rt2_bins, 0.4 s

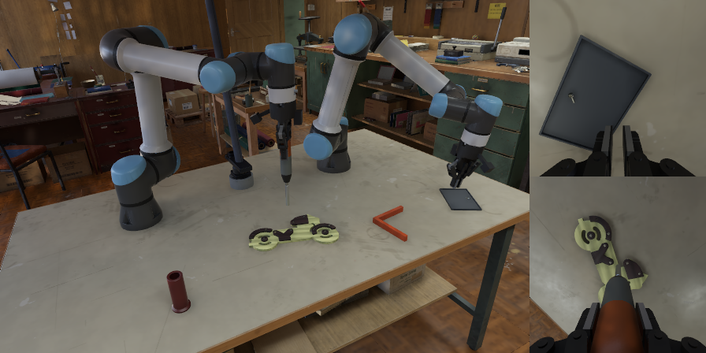R 396 10 1045, 1 0 -100, -80 60 -1, 35. L 539 597 842, -14 -9 -99, -8 -99 10, 10. Camera 1285 -443 1445, -83 35 -44, 42 90 -7

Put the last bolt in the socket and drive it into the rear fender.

0 128 128 128 128 128 128 252 134 162 111 143 130 157 225
